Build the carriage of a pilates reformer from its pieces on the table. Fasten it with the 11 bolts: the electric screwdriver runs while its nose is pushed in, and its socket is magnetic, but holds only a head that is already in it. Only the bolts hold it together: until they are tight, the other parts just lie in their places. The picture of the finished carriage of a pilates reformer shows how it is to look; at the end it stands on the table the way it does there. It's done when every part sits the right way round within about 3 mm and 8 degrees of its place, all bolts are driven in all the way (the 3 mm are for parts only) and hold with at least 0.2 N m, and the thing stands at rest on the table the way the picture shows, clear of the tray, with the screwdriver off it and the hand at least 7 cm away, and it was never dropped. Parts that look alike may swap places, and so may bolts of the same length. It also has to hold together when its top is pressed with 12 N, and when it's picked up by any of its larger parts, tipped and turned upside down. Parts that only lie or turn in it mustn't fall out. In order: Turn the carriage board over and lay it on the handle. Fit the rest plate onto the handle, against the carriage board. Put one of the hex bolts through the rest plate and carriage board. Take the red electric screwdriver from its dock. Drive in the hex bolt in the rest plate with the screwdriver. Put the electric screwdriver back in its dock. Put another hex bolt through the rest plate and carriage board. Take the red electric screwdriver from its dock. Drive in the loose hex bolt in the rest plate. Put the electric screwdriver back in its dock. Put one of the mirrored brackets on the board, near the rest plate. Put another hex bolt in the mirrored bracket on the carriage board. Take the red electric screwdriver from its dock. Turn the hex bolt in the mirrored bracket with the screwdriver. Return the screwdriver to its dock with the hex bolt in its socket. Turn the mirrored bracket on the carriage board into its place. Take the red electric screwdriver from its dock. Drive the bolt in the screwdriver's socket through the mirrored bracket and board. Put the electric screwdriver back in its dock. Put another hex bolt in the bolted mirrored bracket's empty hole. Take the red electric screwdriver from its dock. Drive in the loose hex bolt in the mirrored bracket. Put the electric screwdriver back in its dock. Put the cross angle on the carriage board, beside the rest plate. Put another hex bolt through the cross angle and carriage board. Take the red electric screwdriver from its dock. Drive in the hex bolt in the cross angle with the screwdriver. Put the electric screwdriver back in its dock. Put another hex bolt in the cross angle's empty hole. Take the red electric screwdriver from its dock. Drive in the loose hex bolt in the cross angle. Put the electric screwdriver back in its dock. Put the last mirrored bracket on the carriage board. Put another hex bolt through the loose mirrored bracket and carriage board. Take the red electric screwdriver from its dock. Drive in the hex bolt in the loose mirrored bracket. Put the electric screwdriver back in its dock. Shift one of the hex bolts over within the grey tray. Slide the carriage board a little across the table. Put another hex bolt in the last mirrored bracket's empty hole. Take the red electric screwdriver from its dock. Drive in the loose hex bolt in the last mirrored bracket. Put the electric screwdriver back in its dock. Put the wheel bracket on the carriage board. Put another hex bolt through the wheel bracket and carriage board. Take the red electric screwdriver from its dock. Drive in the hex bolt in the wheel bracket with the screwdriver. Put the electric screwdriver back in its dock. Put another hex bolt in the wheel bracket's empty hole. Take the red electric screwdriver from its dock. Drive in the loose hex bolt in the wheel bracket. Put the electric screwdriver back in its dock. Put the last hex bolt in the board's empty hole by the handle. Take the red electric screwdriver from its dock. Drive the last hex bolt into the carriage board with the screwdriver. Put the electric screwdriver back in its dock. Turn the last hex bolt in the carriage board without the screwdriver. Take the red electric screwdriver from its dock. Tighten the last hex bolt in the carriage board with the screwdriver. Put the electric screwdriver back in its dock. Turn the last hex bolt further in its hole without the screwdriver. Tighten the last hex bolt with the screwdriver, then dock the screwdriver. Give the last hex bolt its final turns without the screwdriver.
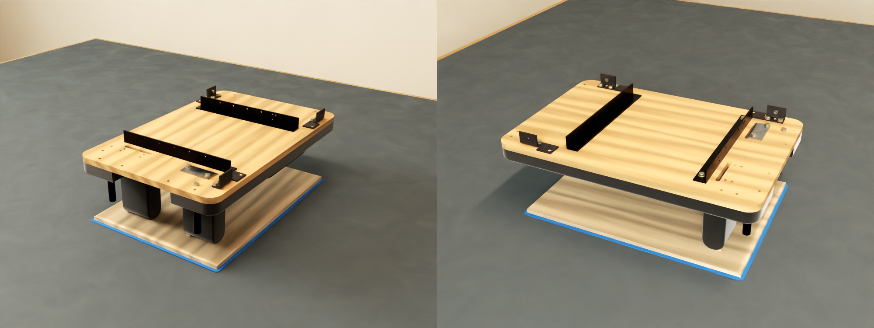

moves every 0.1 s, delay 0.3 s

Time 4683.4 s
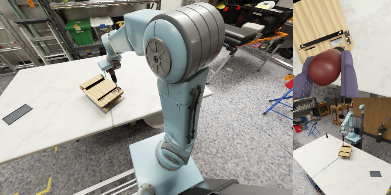C552 R453586374467586540576499565034e515517291

hold
hold
hold
hold
hold
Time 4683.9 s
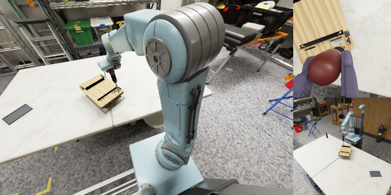C552 R453586374467586540576499565034e515517291

hold
hold
hold
hold
hold
